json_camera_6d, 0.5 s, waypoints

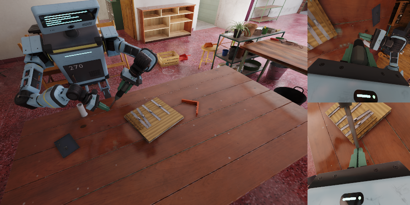R -293 39 923, 69 46 55, 16 65 -75, 2. L -179 -74 845, -59 67 45, -79 -37 -49, 34. Base. Camera 766, -3 -75 -66
{"right": {"position": [-0.293, 0.039, 0.923], "rotation": [0.701, -0.606, -0.375, 0.160, 0.646, -0.746], "gripper": 0.002}, "left": {"position": [-0.179, -0.074, 0.845], "rotation": [0.160, 0.645, -0.747, -0.793, -0.367, -0.486], "gripper": 0.034}, "base": [0.000, 0.000, 0.000]}

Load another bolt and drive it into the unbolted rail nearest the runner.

{"right": {"position": [-0.288, 0.033, 0.918], "rotation": [0.696, -0.611, -0.378, 0.160, 0.645, -0.747], "gripper": 0.000}, "left": {"position": [-0.180, -0.074, 0.846], "rotation": [0.159, 0.643, -0.749, -0.798, -0.363, -0.481], "gripper": 0.000}, "base": [0.000, 0.000, 0.000]}
